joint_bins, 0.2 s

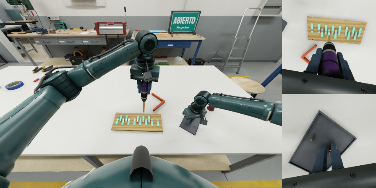R joints 73 55 -98 95 78 -69 32, 450 -300 21, 0 0 -100, -19 98 0, 11. L joints 83 7 -67 84 80 -111 63, 462 -15 267, 2 0 -100, 17 99 0, 32. Torso joints 386. Base. Head 0 42. Camera 113 0 561, 74 0 -67, 0 -100 0

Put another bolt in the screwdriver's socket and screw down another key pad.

132 130 131 131 131 122 134 32 129 130 125 129 131 133 129 0 130 128 128 128 128 128
